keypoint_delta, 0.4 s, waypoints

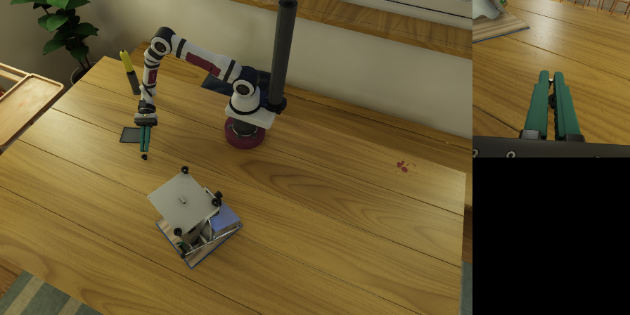R -359 988 705, 0 34 -94, -100 0 0, 6. Camera 1054, 0 83 56, 100 1 0

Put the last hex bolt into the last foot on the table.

R497530503475485494487483497
